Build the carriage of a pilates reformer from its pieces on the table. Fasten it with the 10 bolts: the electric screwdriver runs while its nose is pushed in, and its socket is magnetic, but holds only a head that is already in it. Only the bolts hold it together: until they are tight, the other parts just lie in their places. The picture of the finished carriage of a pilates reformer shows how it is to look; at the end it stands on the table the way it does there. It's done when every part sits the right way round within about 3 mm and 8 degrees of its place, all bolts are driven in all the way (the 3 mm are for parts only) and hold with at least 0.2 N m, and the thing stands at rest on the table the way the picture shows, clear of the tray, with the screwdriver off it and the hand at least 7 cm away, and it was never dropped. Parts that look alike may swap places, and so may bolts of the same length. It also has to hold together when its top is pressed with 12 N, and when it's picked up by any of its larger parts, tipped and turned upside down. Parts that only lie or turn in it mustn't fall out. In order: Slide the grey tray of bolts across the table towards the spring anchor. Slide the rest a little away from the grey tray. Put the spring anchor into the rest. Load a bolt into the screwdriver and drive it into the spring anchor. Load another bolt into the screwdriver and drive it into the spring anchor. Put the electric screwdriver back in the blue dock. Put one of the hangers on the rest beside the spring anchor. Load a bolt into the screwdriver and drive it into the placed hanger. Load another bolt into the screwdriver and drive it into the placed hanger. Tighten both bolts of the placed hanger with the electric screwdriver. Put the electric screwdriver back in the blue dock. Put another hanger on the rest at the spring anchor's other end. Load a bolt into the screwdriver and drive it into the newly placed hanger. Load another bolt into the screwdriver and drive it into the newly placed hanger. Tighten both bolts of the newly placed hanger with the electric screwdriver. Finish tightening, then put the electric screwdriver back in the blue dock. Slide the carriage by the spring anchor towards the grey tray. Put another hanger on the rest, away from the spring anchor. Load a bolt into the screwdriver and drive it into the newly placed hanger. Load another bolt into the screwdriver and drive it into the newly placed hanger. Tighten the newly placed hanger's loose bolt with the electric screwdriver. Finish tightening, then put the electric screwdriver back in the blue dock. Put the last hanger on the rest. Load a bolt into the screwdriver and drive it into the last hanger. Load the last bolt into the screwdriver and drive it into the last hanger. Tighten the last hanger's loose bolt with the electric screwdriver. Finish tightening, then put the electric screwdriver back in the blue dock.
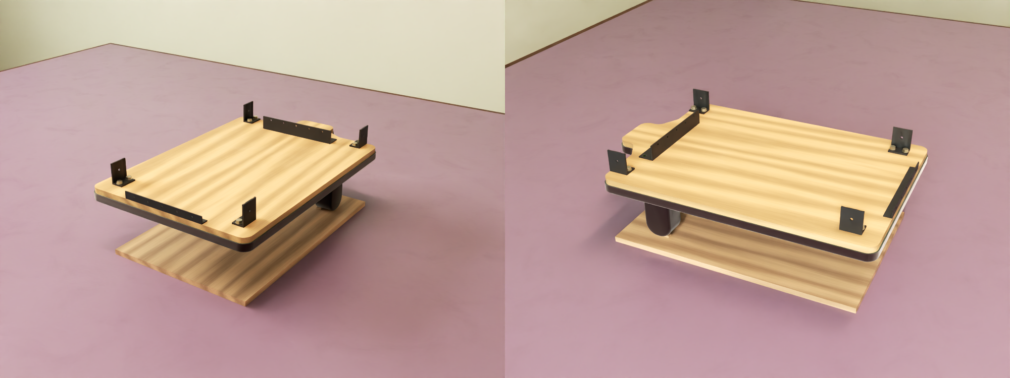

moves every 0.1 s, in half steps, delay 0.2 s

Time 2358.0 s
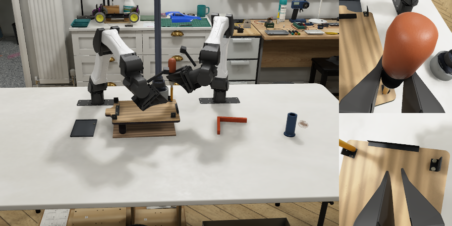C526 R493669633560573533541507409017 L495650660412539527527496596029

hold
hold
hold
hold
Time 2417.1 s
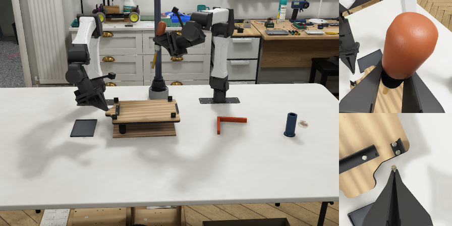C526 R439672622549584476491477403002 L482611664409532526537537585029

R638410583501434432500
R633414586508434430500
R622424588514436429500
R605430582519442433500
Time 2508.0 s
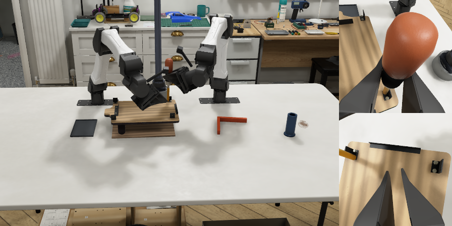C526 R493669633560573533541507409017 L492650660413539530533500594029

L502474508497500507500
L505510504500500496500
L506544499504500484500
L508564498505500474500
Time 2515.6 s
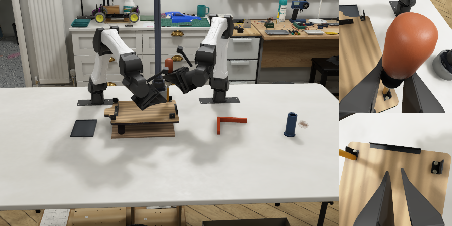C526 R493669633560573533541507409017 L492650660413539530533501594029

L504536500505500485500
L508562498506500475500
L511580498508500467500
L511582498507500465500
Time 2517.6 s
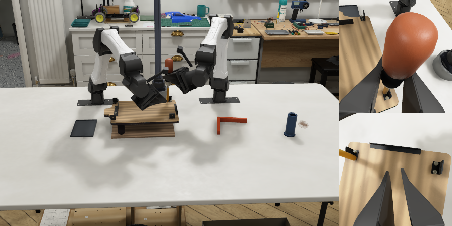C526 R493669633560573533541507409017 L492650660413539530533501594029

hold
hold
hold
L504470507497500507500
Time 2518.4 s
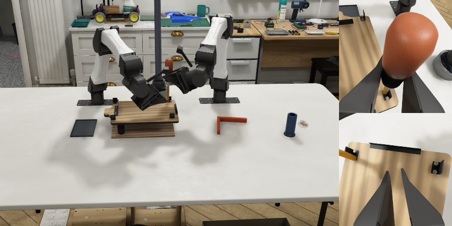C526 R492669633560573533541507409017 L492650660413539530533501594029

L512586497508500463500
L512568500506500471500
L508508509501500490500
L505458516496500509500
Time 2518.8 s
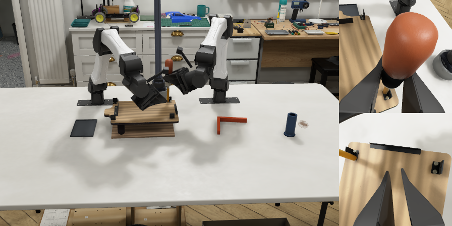C526 R493669633560573533541507409017 L492652660413540530533499595029

L506448518495500512500
L505452516494500510500
hold
hold
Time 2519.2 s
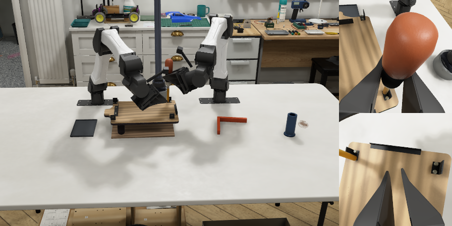C526 R492669633560573533541507409017 L492651660413539530533500594029

L504458514
hold
L504458514497500511500
hold
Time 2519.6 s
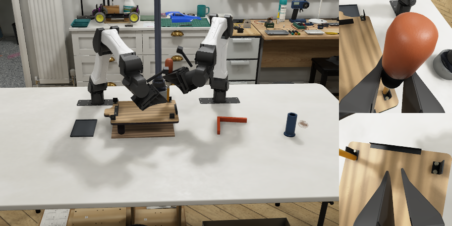C526 R492669633560573533541507409017 L492650660413539530533501594029

hold
hold
hold
hold
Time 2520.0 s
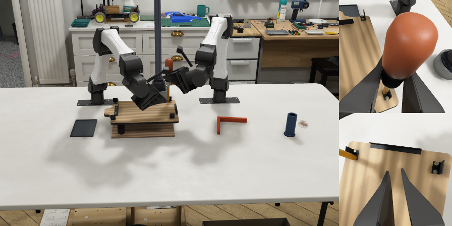C526 R492669633560573533541507409017 L492650660413539530533501594029

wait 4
L504472511500500507500
L506508506503500493500
L507544500506500483500
L509572499509500472500
L512590497509500464500
L513590499508500463500
L513566502506500471500
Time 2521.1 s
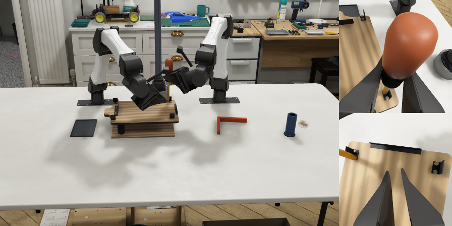C526 R493669633560573533541507409017 L492651660413540530533501594029

L508504509500500493500
L506458515497500511500
L505450516497500514500
L503454517
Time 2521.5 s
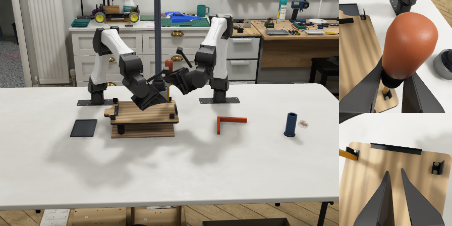C526 R493669633560573533541507409017 L492652660414540530533500594029

hold
L504458514
L504460514
hold
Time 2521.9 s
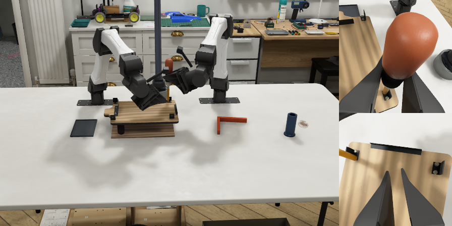C526 R493669633560573533541507409017 L492650660413539530533501594029

hold
hold
hold
hold
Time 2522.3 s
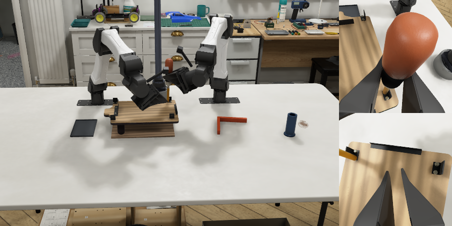C526 R492669633560573533541507409017 L492650660413539530533502594029

hold
hold
hold
hold
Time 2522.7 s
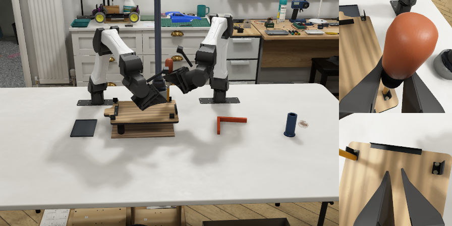C526 R492669633560573533541507409017 L492650660413539530533502594029

hold
hold
hold
hold
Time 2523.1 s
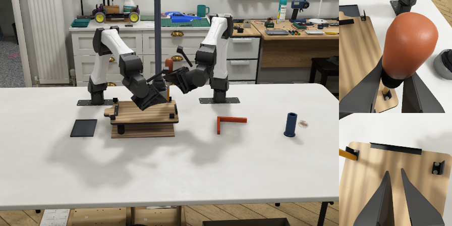C526 R492669633560573533541507409017 L492650660413539530533502594029

hold
hold
hold
hold
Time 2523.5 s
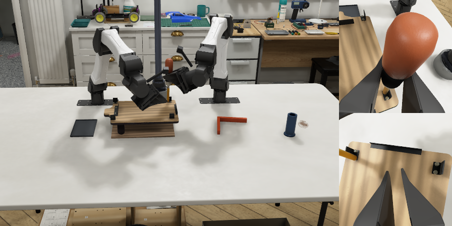C526 R492669633560573533541507409017 L492650660413539530533502594029

hold
hold
hold
hold
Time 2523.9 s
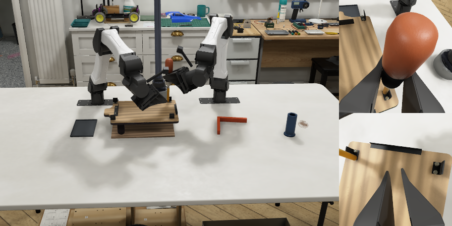C526 R493669633560573533541507409017 L492650660413539530533502594029

R498516489499502505503
R495508503493498504500 L502464508498500513500
R487498522484494505496 L500466504499500514500
R471506538477492512496
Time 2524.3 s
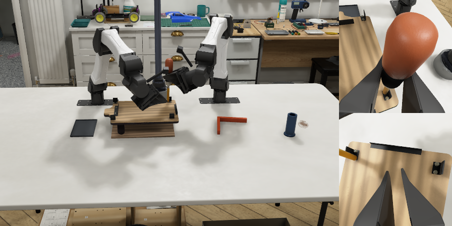C526 R492669633560573533541507409017 L492650660413539530533502594029

R452516549469494518497 L500466504
R446520550464494521496
R448530542462494522497
R459554524474494523497 L500466504
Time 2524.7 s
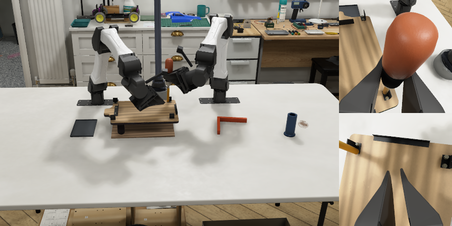C526 R489672637556577532541507409009 L492650660413539530533502594029

R471576510487494522505
R483576499495496519500
R489562493499500514500
R493552492
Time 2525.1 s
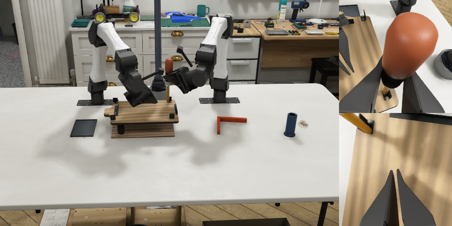C526 R483677643547584525542504409005 L492650660413539529533502594029

R493546497503500510500 L500464504
R492542498502500511500 L501458506498502515500
R489546497503500512500 L503448510494502517500
R486550499502500515500 L505436516488502519500
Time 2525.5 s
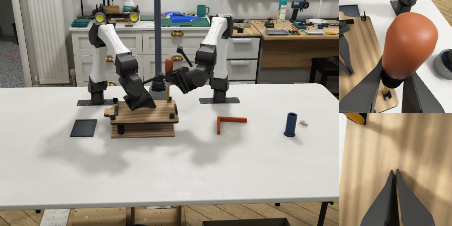C526 R482681643545586525542504409005 L492650660413539529533502594029

R483552499503500517500 L508422521483500522500
R484552500 L509410527477500523500
R484548500 L510406533471500522500
R491528501501500509500 L510412533475500520500
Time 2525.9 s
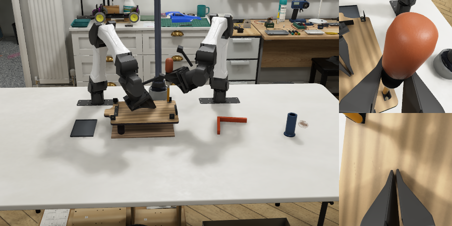C526 R481682642543587524542505409005 L492648661413539529533505594029

R496506500497500502500 L507426528481502518500
R497488499492500498500 L506440522487502517500
R499476498489500497500
R499474498488500495500
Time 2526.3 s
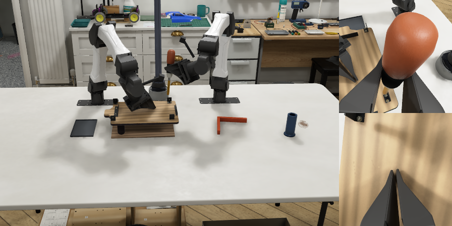C526 R481682642543587524542505409005 L493641664411539524533516593029

hold
hold
hold
hold
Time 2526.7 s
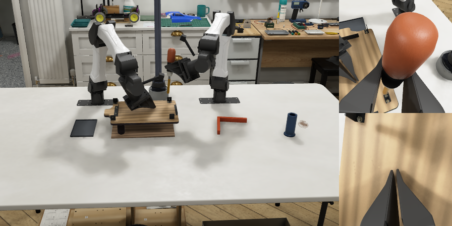C526 R481680642544587523542503409005 L494640665411539524533518593029

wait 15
R499482498493500497500 L503462510495500512500
R500464493492500491500 L509472507500498507500
R506452487495500487505 L513480506505494504500
R520450479504500484500 L516484504507492503500
R537446469512500477508 L516488504507492503500
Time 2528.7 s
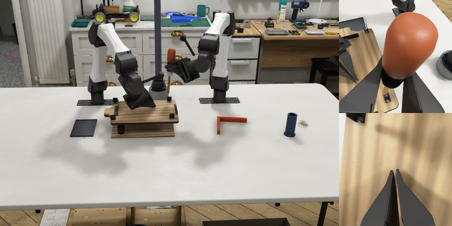C526 R481680642544587522541502409005 L494640665411539524532518593029

R552444455522500471500 L517490506508492502500
R555462456532500472503 L514490508
R547478465537500476500
R534482480532500479500
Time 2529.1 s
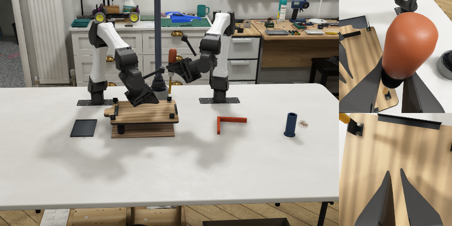C526 R486672636553582523541499409018 L495641664410539522530516594029

L506484510
R509484499
L506484510
hold
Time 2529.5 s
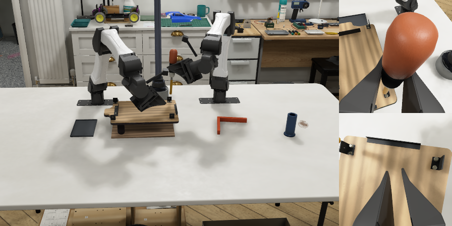C526 R491671632559575531541506409018 L496641663411539521529514595029

hold
hold
hold
hold
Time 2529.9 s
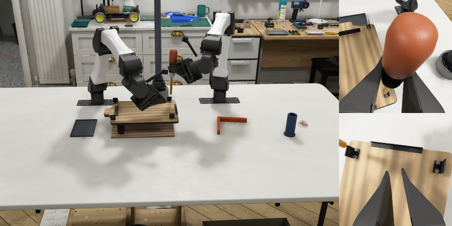C526 R492669633560573533541508409018 L496641663411539521529514595029

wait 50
R502508508505492497500 L501484506
R503516521504484495500 L497486499500500507500
R502518534497472488500 L496486498
R498516540488460479500
R492512545477448469500 L498486497499500505500
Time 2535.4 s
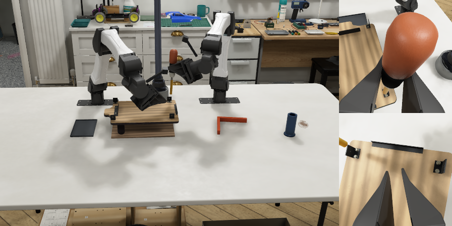C526 R492669634559573535543507410018 L496642663411539521529514595029

R486512550470438462500 L498488497
R483514554465432456500 L496496493502500503500
R480518556463428452500 L496506489507500503500
R479520554460426449500 L493516483513500502500
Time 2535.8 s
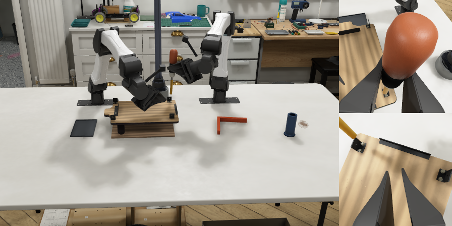C526 R491669637560571537558493419018 L496642663411539521529514595029

R477522551458426448500 L492524479514500501500
R475524548457428447500 L491524477516500500500
R475524545456428445500 L493520481513500502500
R476526542456430445500 L494512482511500503500
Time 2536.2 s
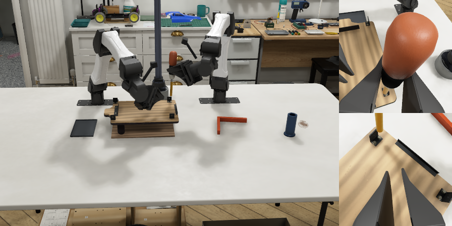C526 R488670642562566541575464444018 L495644662411540523529510595029

R477528539455430443500 L494506485
R478532534454432441500 L496500489505500504500
R479534531455434440500
R483534526456438442500 L496490493
